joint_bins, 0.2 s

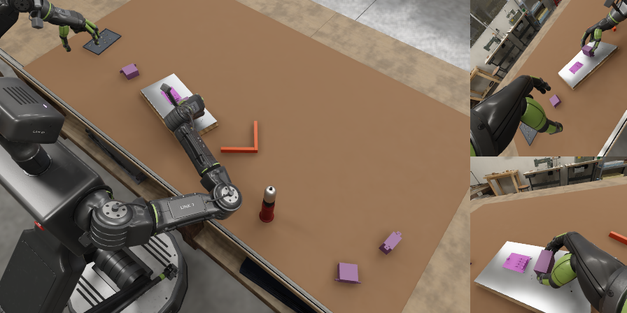R joints 62 26 -68 107 29 -66 107, 538 47 838, 16 68 -72, 97 -25 -2, 47, tips 15 13 124, 24 75 125, 6 75 125, -10 43 56, -22 42 51. L joints 131 82 -96 108 104 -84 4, 402 368 1031, 0 0 -100, -91 42 0, 78, tips 15 0 125, 24 -93 126, 6 -94 125, -10 -40 66, -21 -39 59. Torso joints 276. Base. Camera -32 -666 1863, 42 35 -84, 64 -77 0

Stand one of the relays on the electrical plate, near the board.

127 127 128 127 127 129 128 84 128 128 128 128 128 128 128 128 128 128 128 128 128 128 128 128 128 128 128 128 128 128 209 128 128 128 128 128 128 128 128 128 128 128 128 128 128 128 128 128 128 128
